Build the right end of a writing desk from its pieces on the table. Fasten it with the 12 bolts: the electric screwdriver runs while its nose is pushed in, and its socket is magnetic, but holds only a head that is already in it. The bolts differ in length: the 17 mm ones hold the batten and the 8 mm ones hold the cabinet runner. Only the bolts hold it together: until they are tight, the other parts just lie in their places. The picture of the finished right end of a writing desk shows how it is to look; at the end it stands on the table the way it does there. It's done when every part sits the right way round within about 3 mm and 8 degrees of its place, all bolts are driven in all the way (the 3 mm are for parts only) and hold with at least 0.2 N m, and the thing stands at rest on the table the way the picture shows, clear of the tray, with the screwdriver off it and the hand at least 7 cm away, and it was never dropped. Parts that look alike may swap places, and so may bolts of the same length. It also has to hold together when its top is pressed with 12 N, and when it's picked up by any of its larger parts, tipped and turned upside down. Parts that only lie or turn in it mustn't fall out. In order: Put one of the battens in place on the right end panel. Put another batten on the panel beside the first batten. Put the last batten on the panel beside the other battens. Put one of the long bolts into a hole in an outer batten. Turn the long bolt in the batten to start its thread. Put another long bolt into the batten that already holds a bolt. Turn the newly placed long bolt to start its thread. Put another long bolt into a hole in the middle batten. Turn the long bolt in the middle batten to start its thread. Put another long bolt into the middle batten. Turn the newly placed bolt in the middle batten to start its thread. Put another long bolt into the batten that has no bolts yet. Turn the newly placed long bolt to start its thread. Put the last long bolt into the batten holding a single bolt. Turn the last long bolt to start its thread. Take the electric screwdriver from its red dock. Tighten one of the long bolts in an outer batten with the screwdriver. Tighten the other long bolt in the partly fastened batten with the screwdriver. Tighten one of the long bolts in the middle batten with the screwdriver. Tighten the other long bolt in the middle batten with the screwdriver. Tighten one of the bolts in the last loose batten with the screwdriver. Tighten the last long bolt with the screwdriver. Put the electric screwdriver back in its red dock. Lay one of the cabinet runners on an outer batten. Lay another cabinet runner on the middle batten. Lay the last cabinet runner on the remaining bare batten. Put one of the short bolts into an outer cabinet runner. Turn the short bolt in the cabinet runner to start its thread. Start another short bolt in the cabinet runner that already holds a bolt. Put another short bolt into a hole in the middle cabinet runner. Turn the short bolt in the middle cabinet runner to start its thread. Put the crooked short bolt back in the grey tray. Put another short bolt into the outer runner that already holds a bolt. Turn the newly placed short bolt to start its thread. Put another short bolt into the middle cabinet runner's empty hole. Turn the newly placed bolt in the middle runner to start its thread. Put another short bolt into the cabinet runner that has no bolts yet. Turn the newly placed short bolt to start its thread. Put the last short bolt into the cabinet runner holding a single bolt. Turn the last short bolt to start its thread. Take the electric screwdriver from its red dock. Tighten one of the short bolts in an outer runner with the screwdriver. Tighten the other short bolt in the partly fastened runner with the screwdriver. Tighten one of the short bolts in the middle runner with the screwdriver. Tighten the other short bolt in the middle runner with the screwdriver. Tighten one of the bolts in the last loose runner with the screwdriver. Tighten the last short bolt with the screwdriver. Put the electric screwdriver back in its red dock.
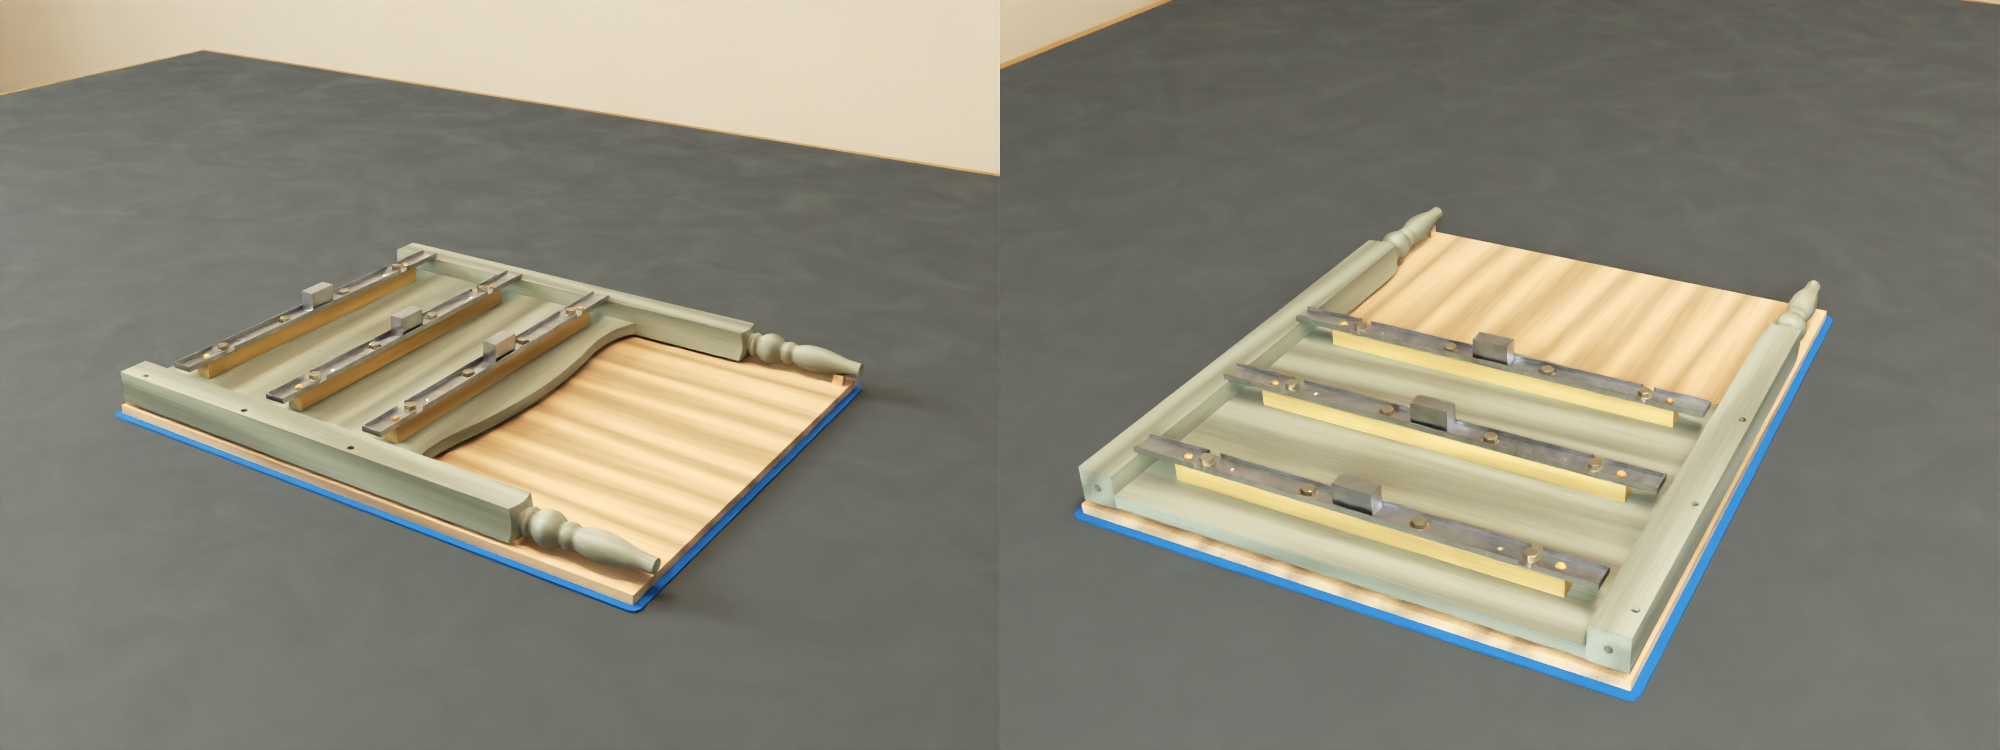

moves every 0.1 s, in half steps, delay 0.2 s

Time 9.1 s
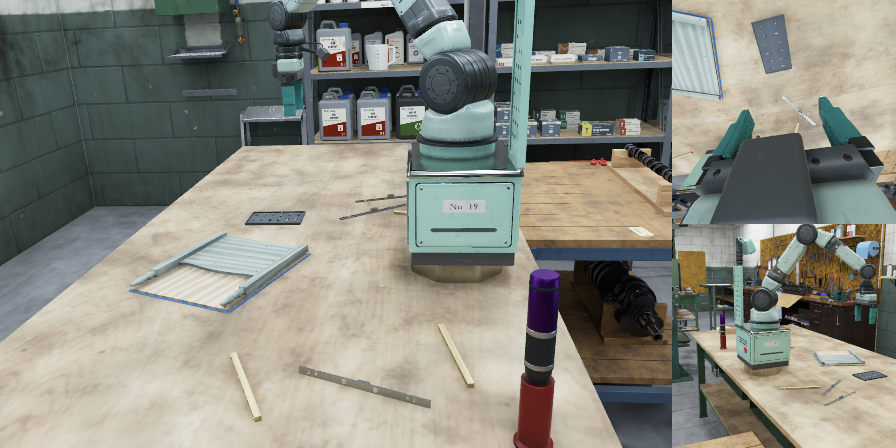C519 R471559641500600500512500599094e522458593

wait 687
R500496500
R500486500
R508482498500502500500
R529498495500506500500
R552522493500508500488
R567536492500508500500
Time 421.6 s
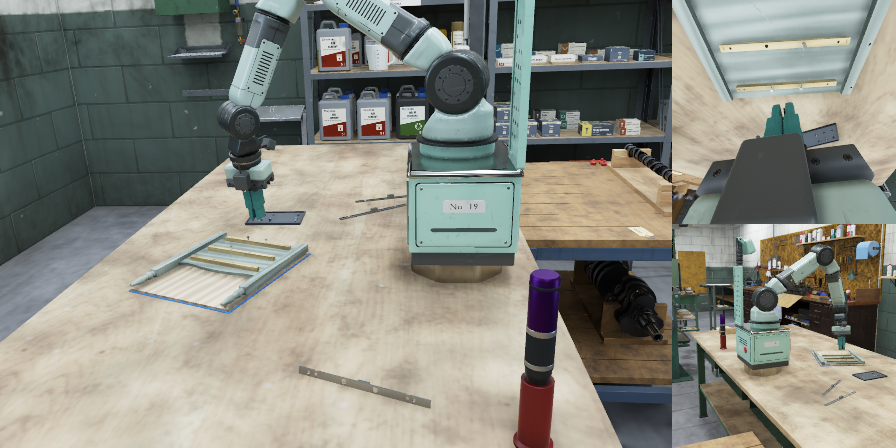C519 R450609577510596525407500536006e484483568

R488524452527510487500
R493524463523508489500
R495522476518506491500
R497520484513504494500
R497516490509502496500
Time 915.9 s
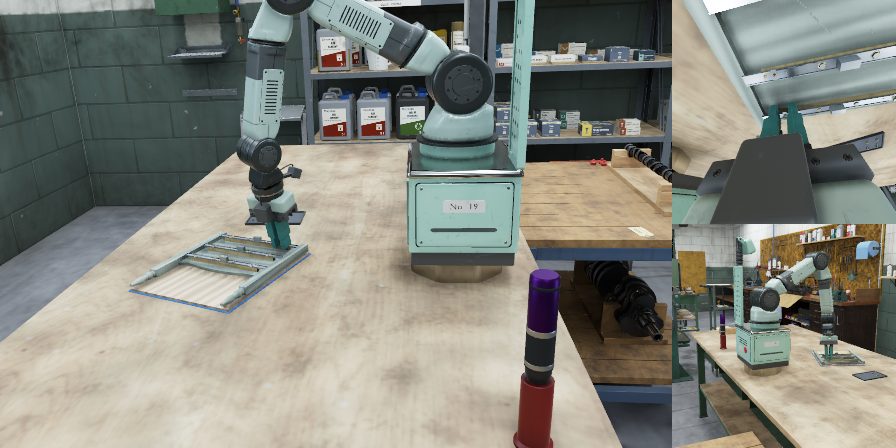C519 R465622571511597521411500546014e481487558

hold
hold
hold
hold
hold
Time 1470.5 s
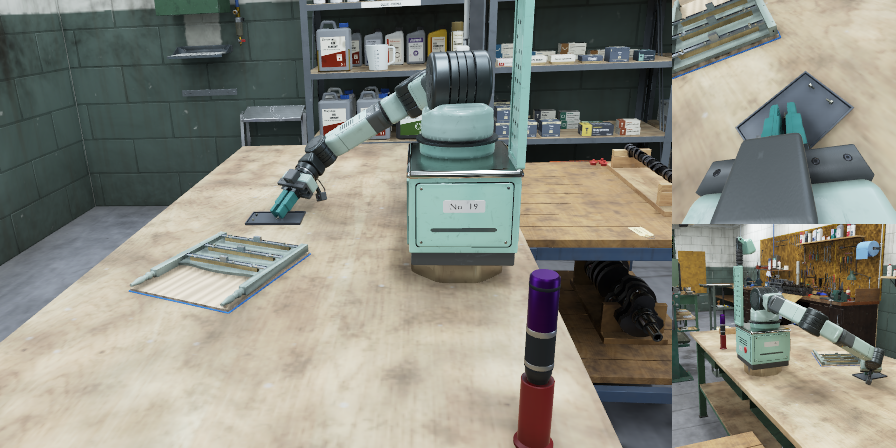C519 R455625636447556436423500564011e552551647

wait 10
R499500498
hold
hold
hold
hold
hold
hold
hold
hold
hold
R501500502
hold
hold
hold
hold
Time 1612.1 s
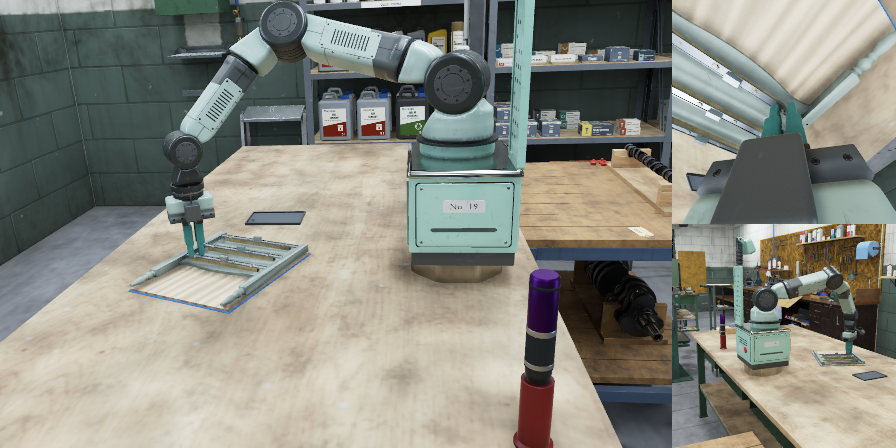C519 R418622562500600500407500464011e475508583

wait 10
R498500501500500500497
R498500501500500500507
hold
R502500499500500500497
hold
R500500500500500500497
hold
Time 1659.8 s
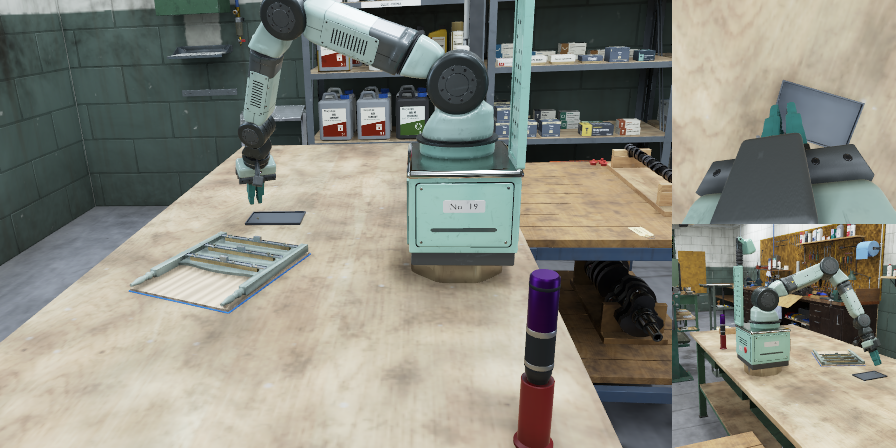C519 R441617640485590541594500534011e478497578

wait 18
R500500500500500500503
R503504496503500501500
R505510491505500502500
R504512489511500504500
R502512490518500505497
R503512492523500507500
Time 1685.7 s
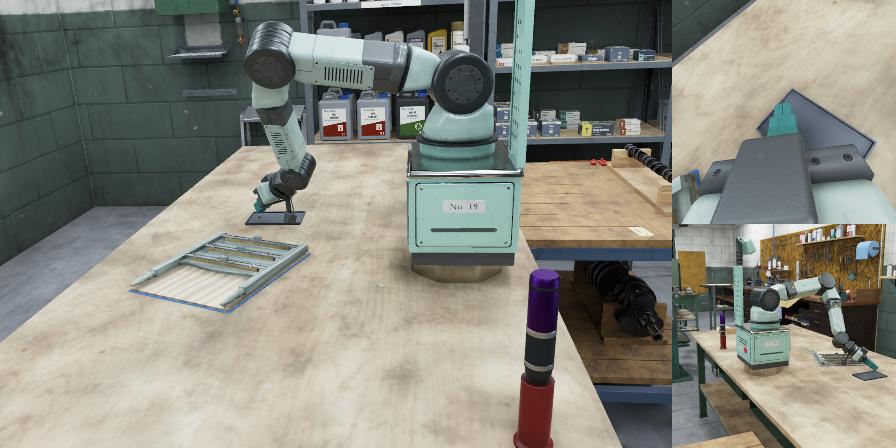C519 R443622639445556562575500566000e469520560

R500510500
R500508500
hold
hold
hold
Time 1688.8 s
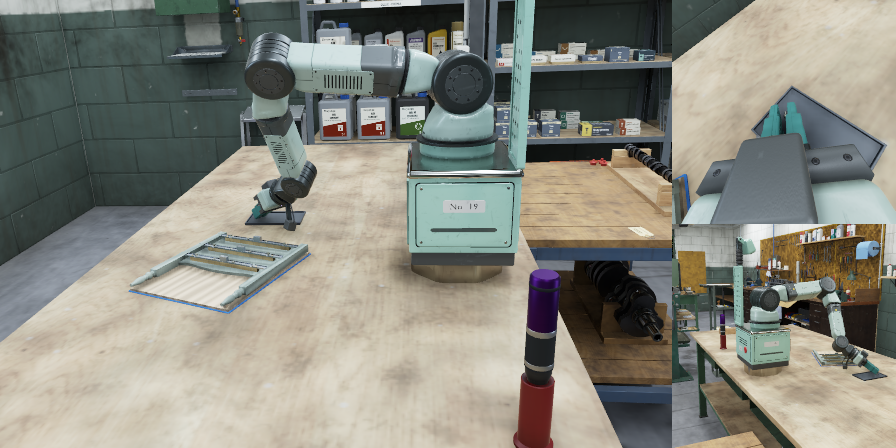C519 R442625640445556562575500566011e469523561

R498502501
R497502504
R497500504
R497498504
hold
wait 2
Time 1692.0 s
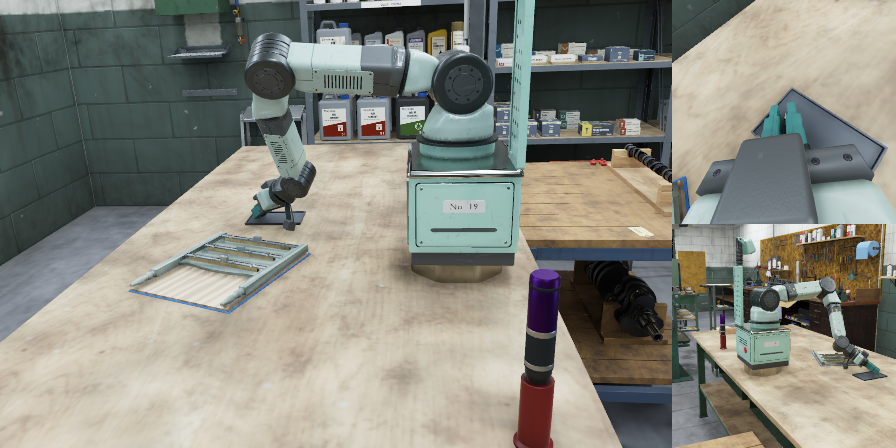C519 R442625641445556562575500566011e469523561

hold
hold
hold
R502500499
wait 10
R501500502
hold
hold
hold
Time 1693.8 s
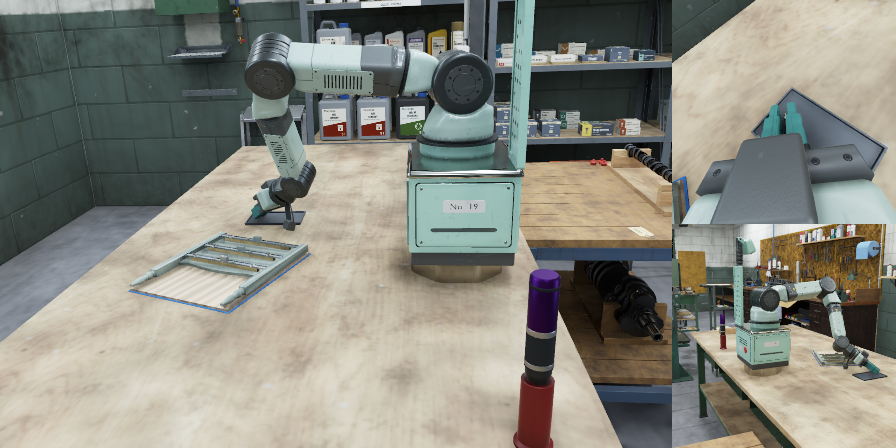C519 R442625641445556562575500566011e469523562

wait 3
R500500500500500500497
R500500500500500500509
hold
R500500500500500500497
R500500500500500500497
R500500500500500500497
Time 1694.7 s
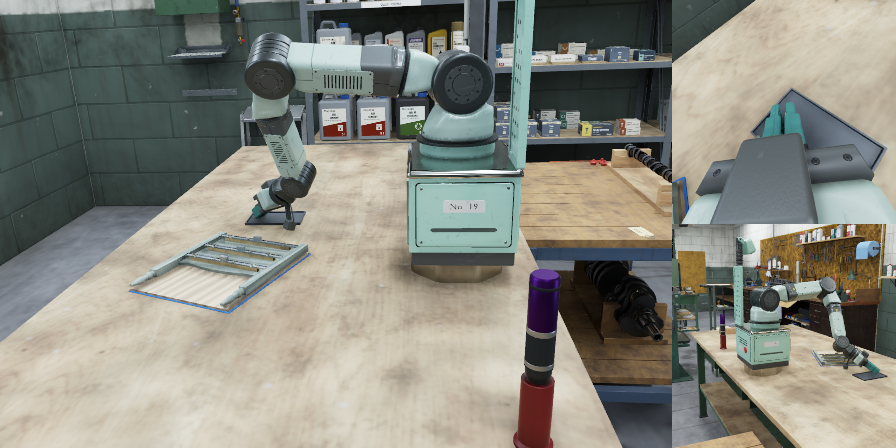C519 R442625641445556562575500566009e469523562

hold
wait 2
R500500500500500500496
R500500500500500500497
hold
hold
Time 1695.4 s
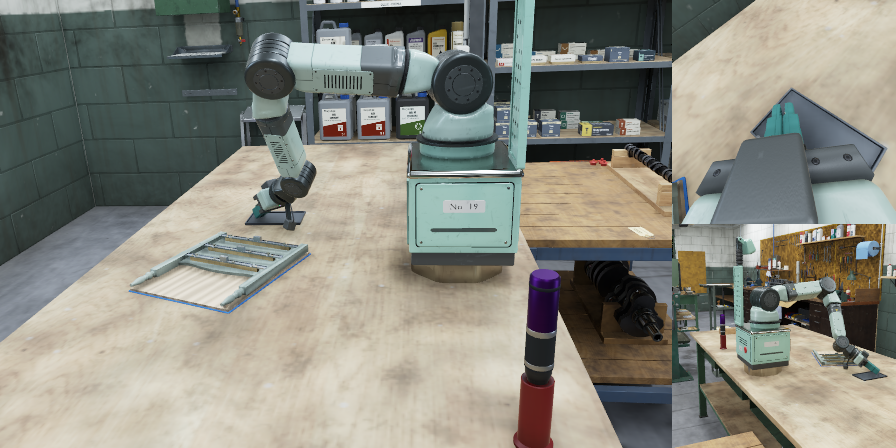C519 R442625641445556562575500566005e469523562

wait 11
R500498500
R500490500
R500480500
R500468496492496493500
R500460487481492485500
R502458468472486474500
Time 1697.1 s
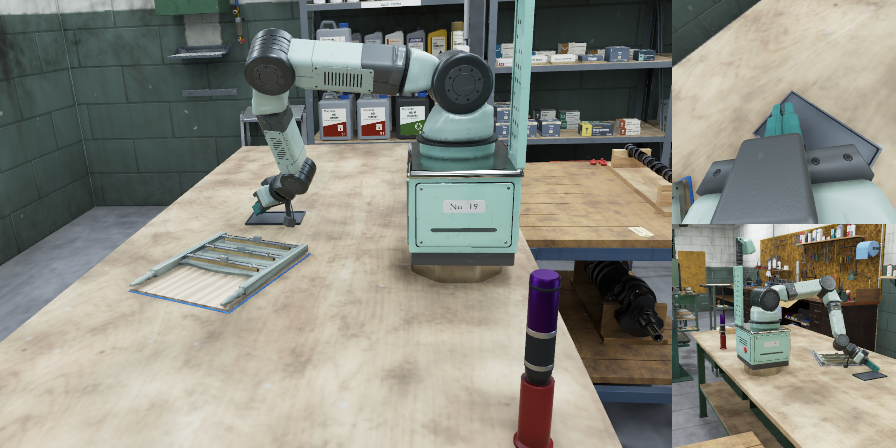C519 R442620640446560559574500568005e469518562

R503458447465480466500
R506462426463476460500
R508470412464472458500
R507476405468466458500
R505478404474464459500
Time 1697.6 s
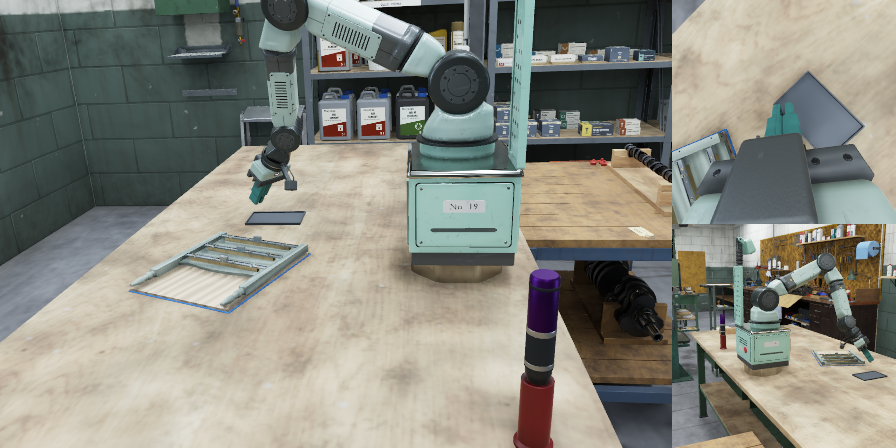C519 R444612625461587530561499580005e483487577

R502482399478460460500
R502488394481458460500e537500571
R504494394484456463500
R506500388488452466500
R505504391491452469500
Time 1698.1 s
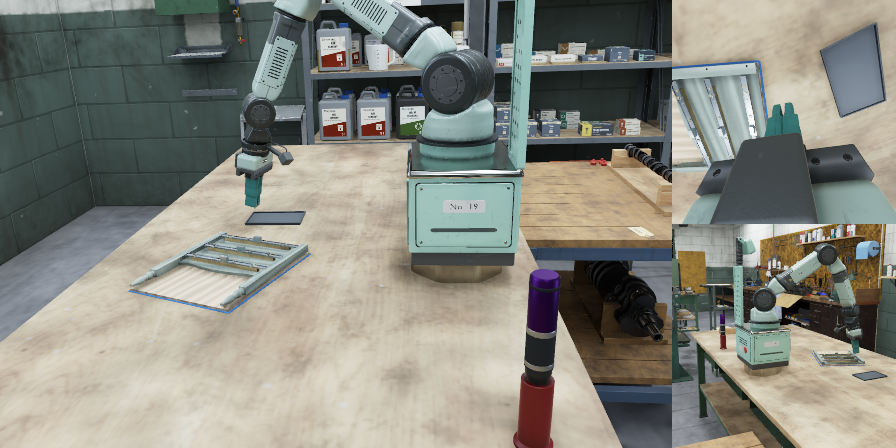C519 R445608598490599504527498596005e495480595

R507508395495450471500
R508508398498446474500
R507508401503444479500
R505508406505444482500
R505512406506442484500
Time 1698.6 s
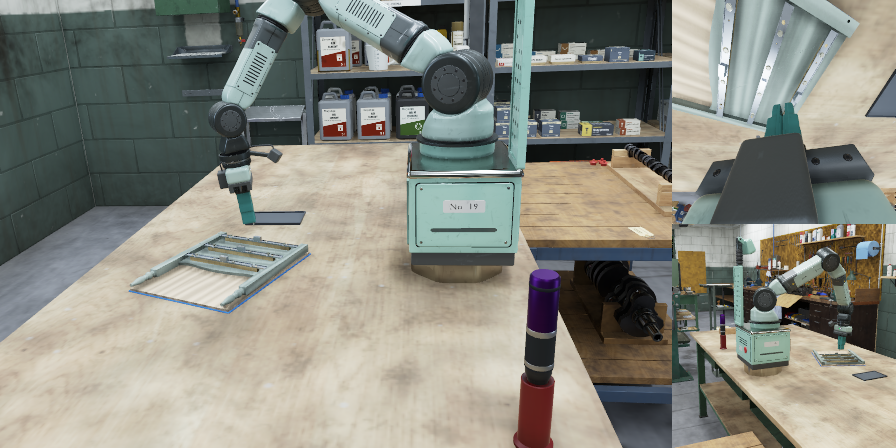C519 R448609570514599504478500598005e487487586

R504516418505444488500
R504518422505444491500
R504520440504450494500e479522457
R504520449503454496500
R501520462502462499500
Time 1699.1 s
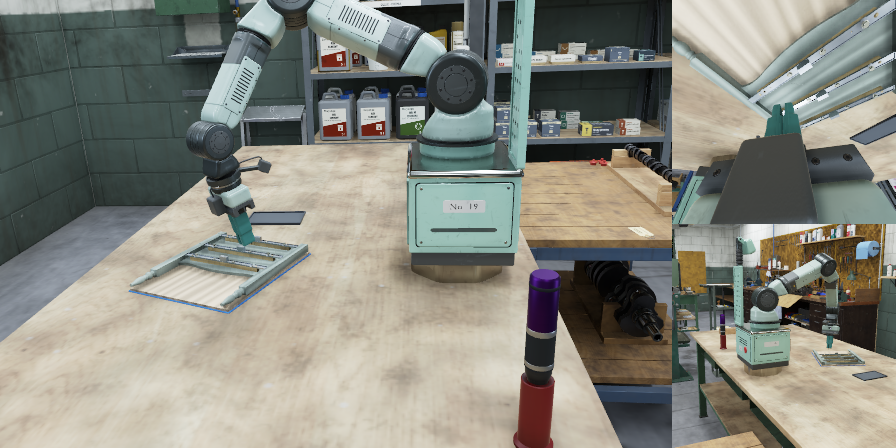C519 R449613549519597518433500574005e479493571

R499518471502468499500
R500516482500474500500
R500514487500480500500
R499512494500486500500
R499510498500490500500
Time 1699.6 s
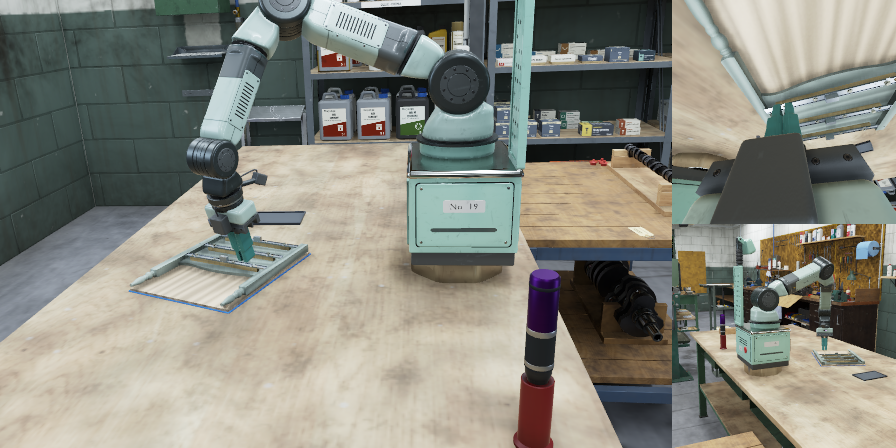C519 R450618542514596523415500552005e476497564

R500508500500492500500
R502506499500494500500
hold
hold
hold
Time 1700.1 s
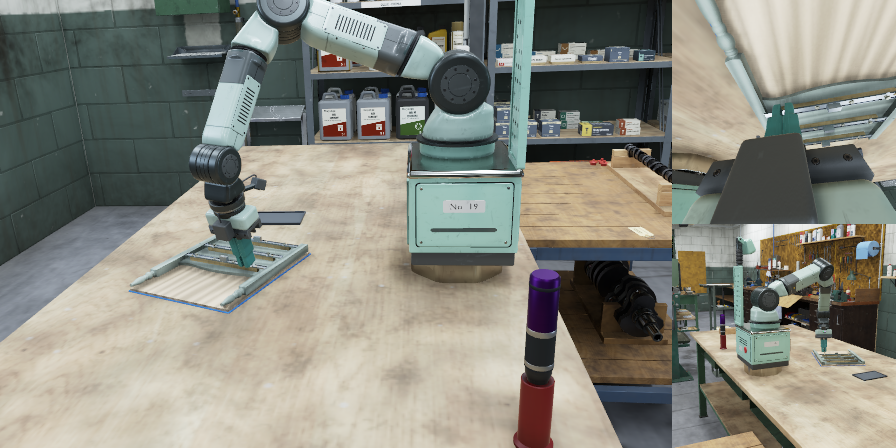C519 R450620541513596524411500546005e476498563

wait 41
R498500501
R498502505
R499502507
R500502509
R499502507
R498504505
hold
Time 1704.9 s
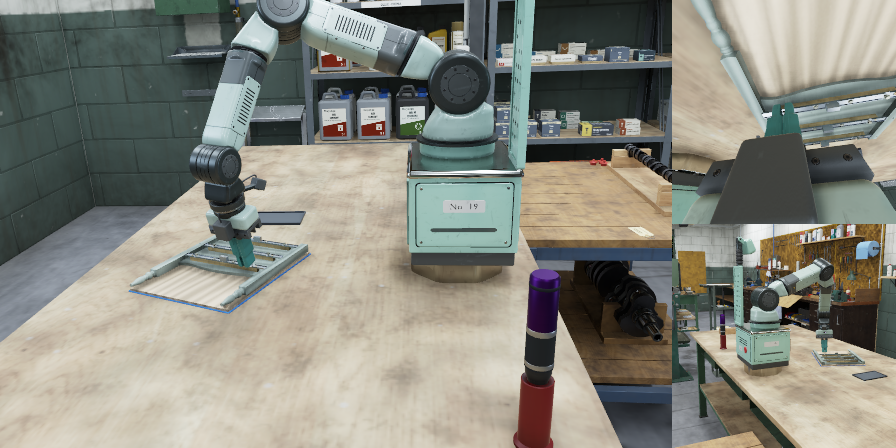C519 R449620543513596524411500546005e475498564

hold
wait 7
R502502499
R501504497
hold
R500502500
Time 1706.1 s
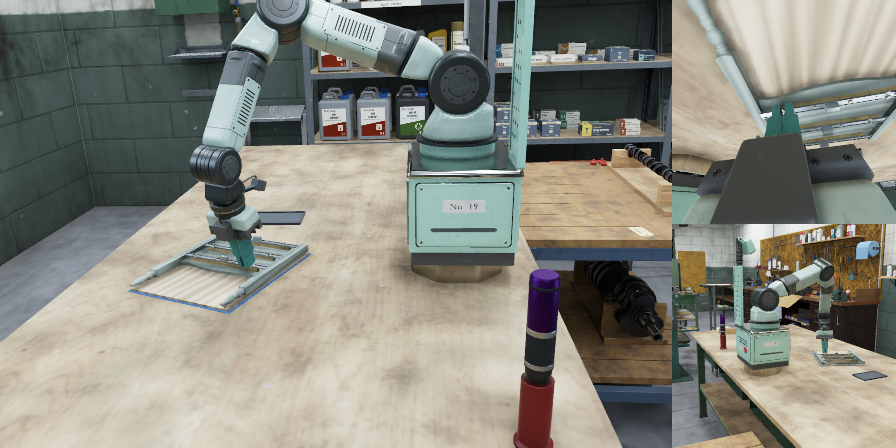C519 R449621543513596524411500546005e475499564

R500502500
hold
R500500500
hold
hold
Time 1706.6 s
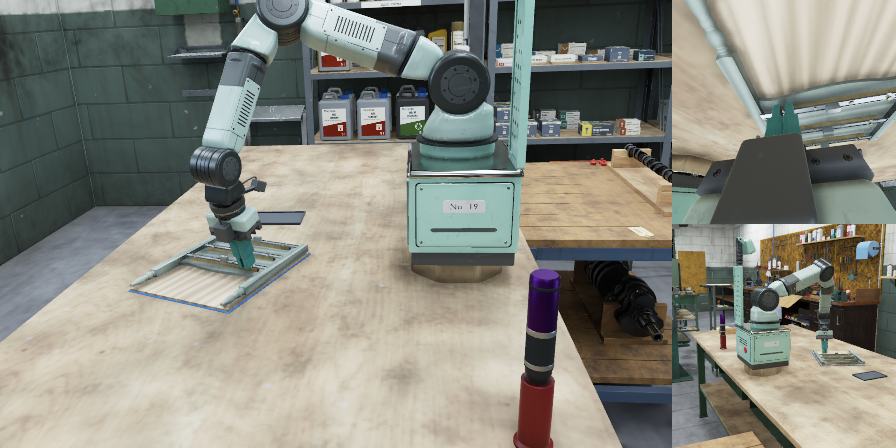C519 R449621543513596524411500546005e475499563

hold
hold
hold
hold
hold
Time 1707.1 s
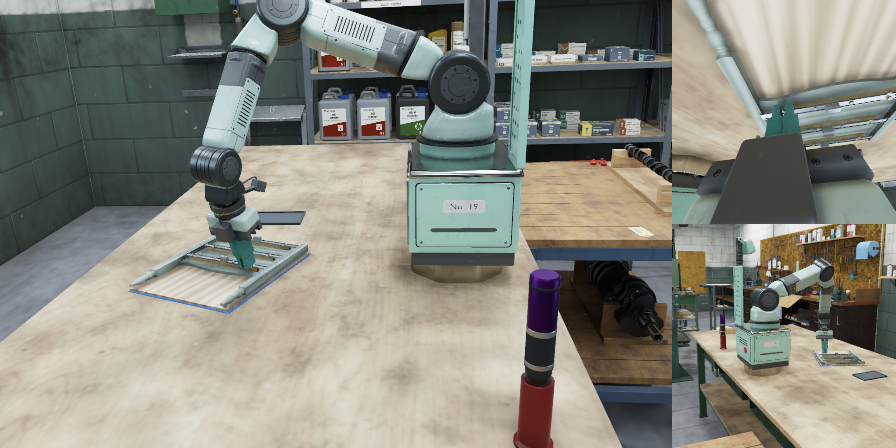C519 R449621543513596524411500546005e475499564

hold
hold
R502500499
R507498496
R507498496
hold
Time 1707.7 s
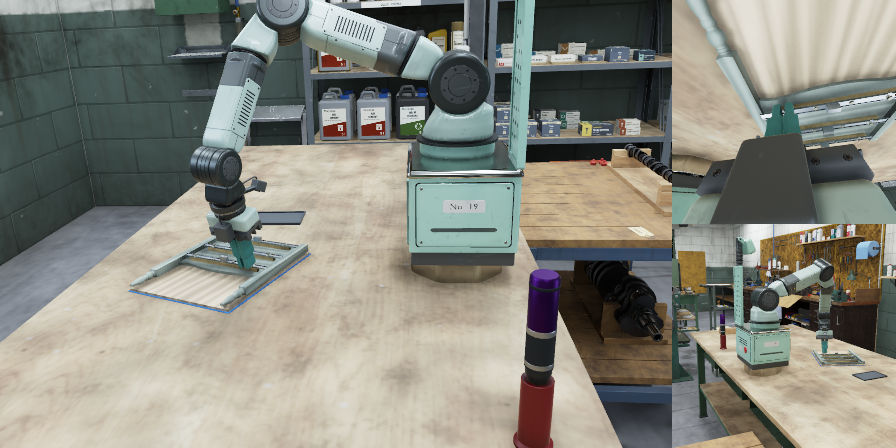C519 R450621543513596524411500546005e475498563

hold
R500502500
R500504500
R500504500
R500504500
hold
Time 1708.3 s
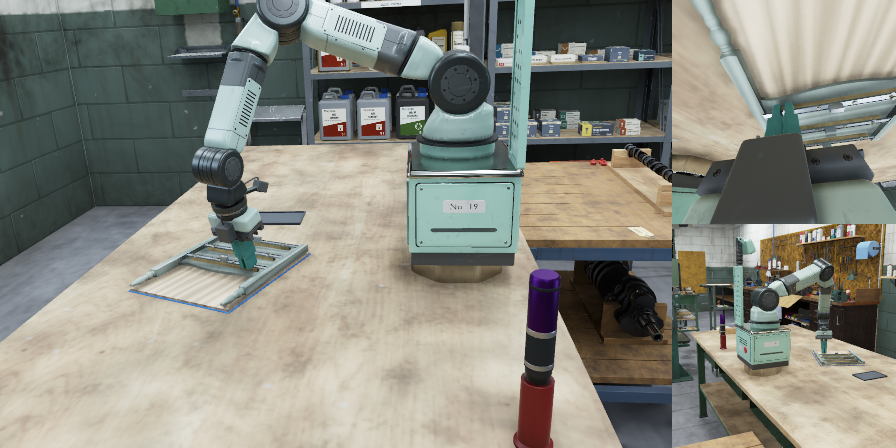C519 R450622543513596524411500546005e475499563

R500502500
R500502500
hold
R500502500
hold
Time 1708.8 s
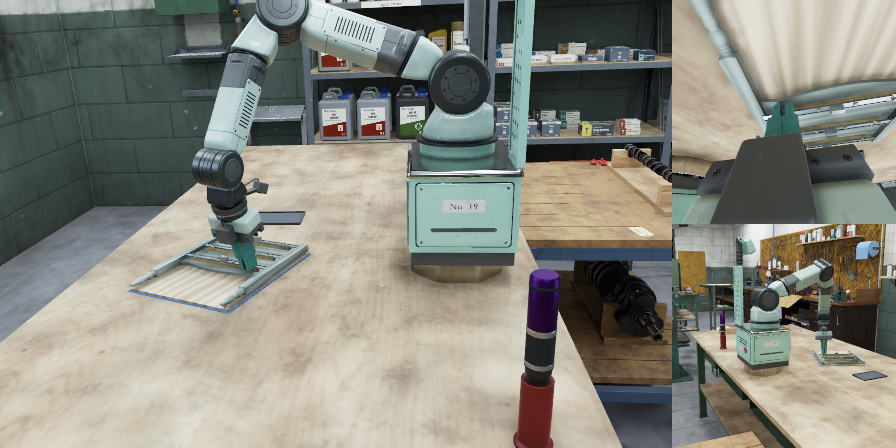C519 R450622543513596524411500546005e475499563

R500502500
R500504500
hold
R500500500
hold
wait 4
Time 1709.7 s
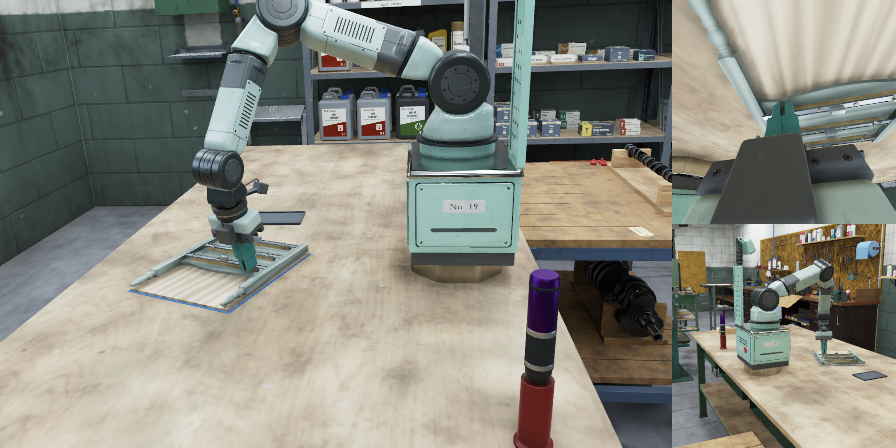C519 R450622543513596524411500546005e475499563

hold
hold
hold
hold
hold
hold
R500502500
hold
R500500500
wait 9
R500498500
hold
R500502500
hold
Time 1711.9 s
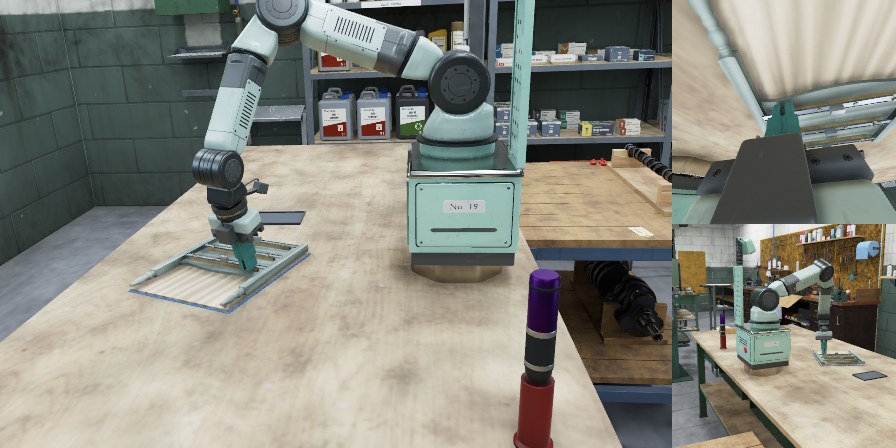C519 R450622543513596524411500546005e475499563

hold
R500500500
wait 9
R500498500
R500500500
R500502500
hold
R500500500
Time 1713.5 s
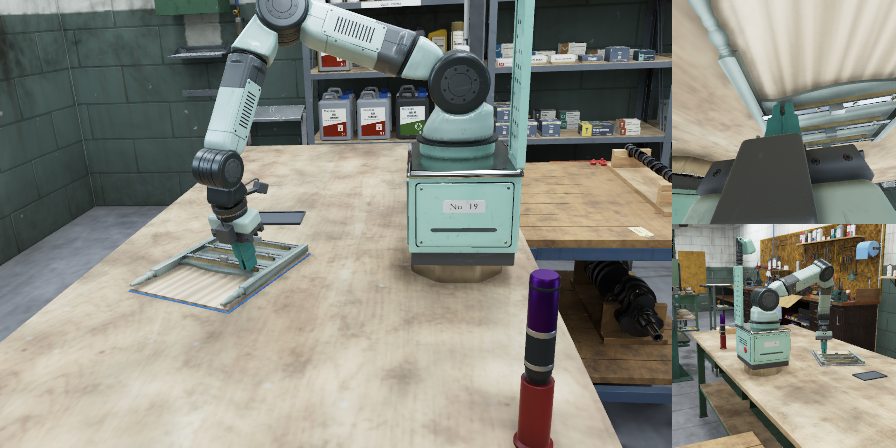C519 R450622543513596524411500546005e475499563

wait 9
R500498500
R500500500
R500502500
hold
R500502500
R500504500
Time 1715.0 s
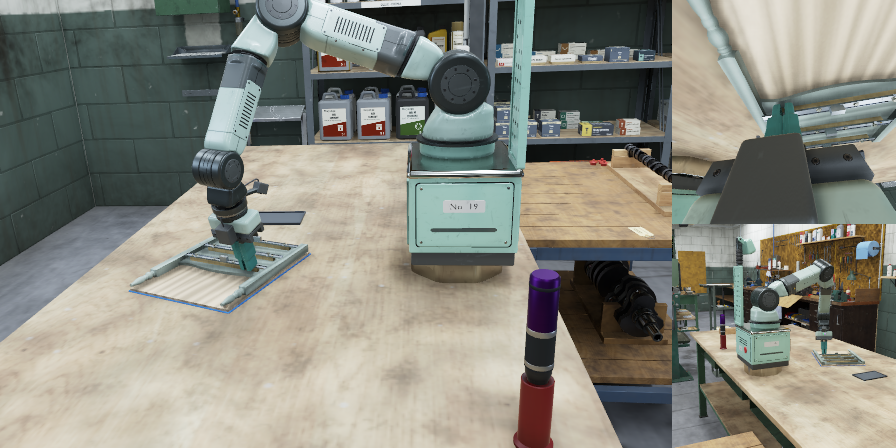C519 R450622543513596524411500546005e475499563

R500500500
hold
hold
hold
hold
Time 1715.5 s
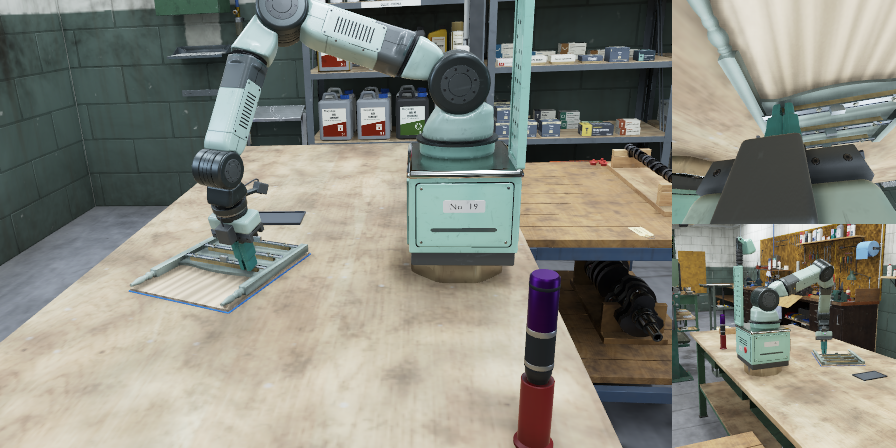C519 R450622543513596524411500546005e475499563

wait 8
R500502500
hold
R500500500
hold
hold
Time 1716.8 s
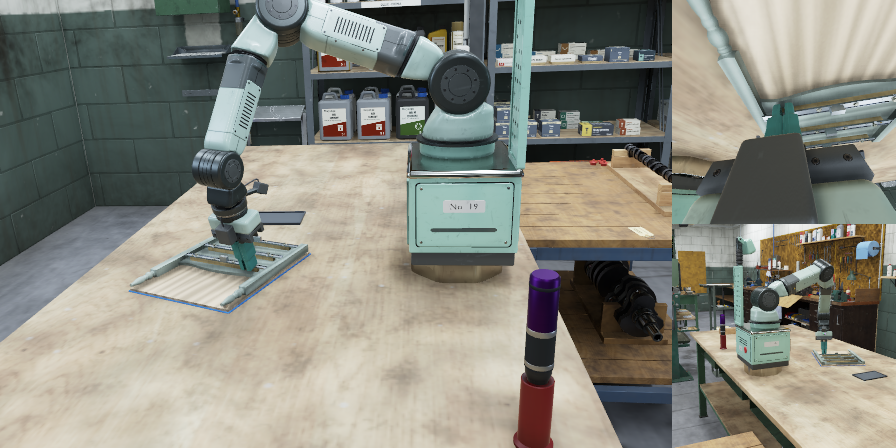C519 R450622543513596524411500546005e475499563

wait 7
R500498500
R500500500
R500502500
R500504500
R500500500
hold
hold
hold
hold
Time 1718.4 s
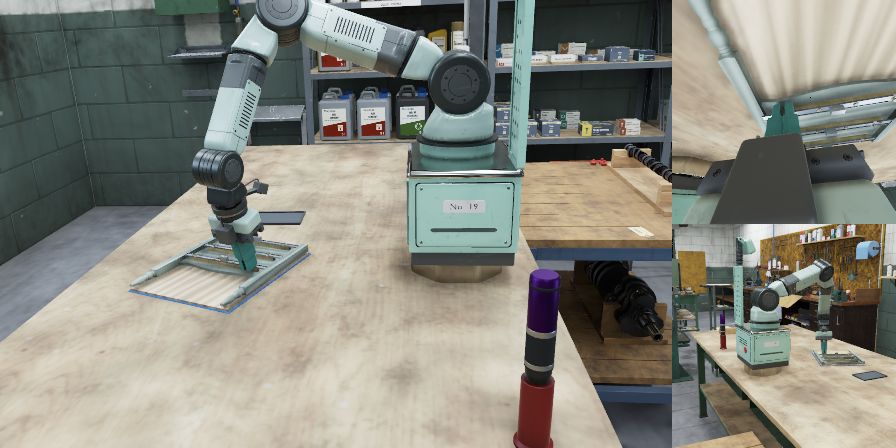C519 R450622543513596524411500546005e475499563

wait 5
R500498500
R500500500
R500502500
R500504500
hold
R500500500
hold
hold
hold
hold
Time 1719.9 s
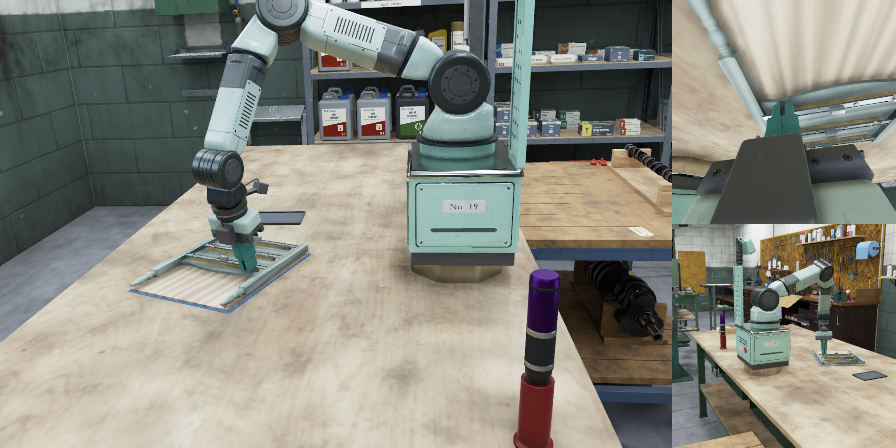C519 R450622543513596524411500546005e475499563

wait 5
R498498501
hold
R500502500
hold
R500500500
hold
hold
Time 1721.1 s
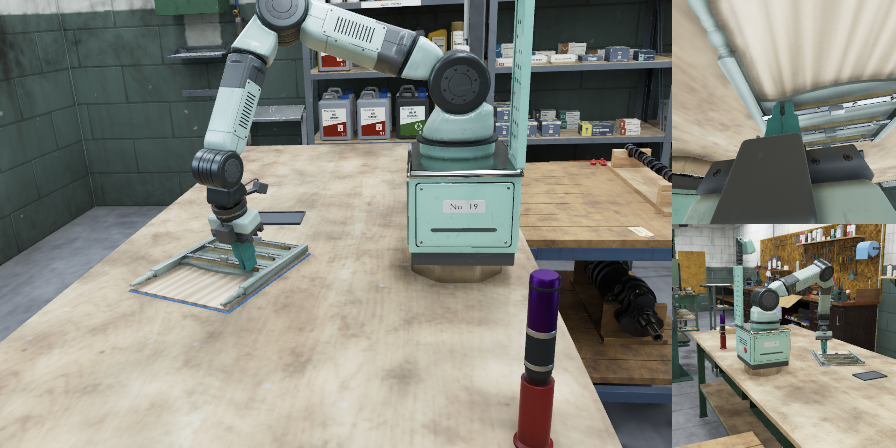C519 R450622543513596524411500546005e475499563

hold
hold
hold
hold
hold
hold
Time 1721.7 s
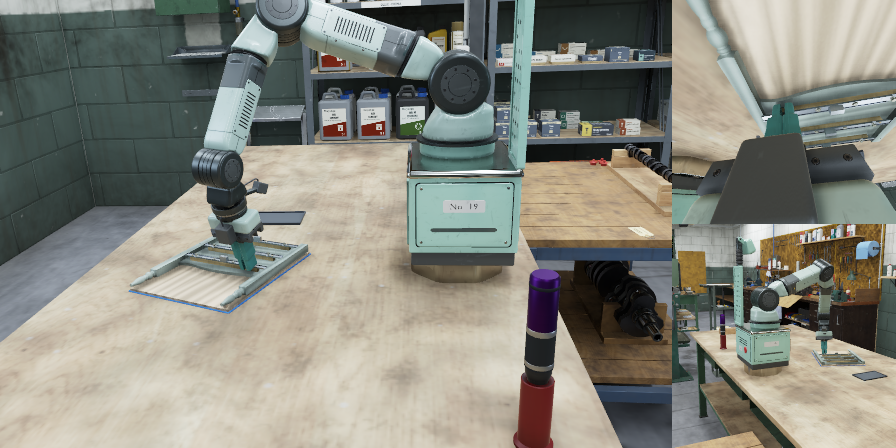C519 R450622543513596524411500546005e475499563

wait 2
R502498499
hold
R500502500
hold
R500502500
R500502500
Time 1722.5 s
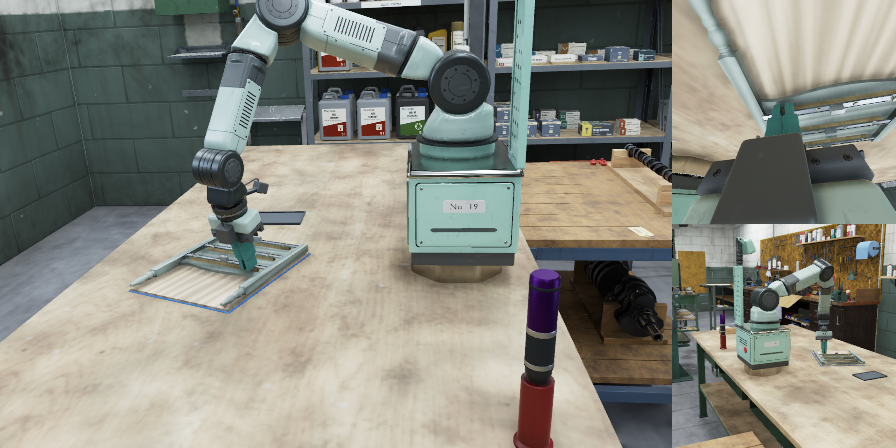C519 R450622543513596524411500546005e475499563

hold
R500500500
hold
hold
hold
hold
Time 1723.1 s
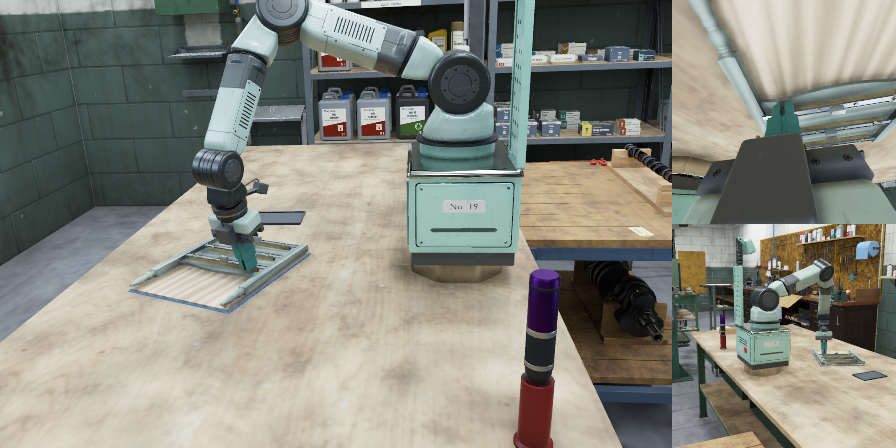C519 R450622543513596524411500546005e475499563

hold
hold
hold
hold
hold
hold
hold
hold
hold
hold
hold
hold
R500500500500500500514
R500500500500500500509
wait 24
R500500500498500501505
R501500502495498503500
R501498502491500504500
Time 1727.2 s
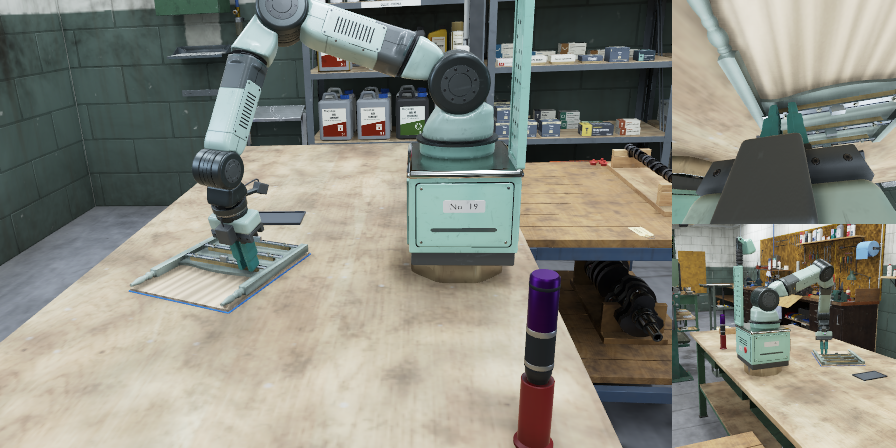C519 R450622543513596524411500546014e475499563

R501496502485500510500
R502494504477500513500
R503494505475490512500
R504496507476478510500
R504498507483460506500
